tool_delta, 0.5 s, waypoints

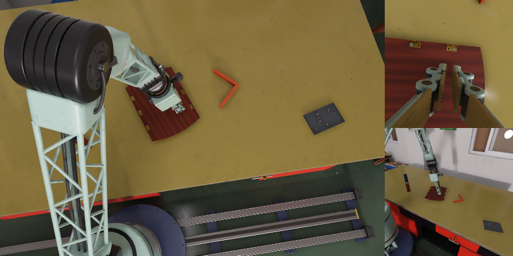R -63 1162 455, 24 97 7, 43 -4 -90, 11. Base. Camera 1235, -1 95 30, 100 1 0

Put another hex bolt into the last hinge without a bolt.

R659590544489541513500 B500500500
